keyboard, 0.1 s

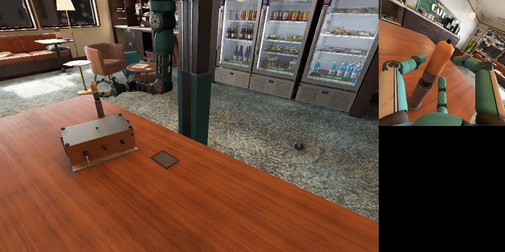R -573 443 1208, -98 2 -20, -20 3 98, 61, tips 0 -46 152, 30 17 151, -31 18 151. Base. Camera 616, 0 50 87, 100 -1 0

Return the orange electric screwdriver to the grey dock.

> z9 thumb 0 2 0 index 1 1 0
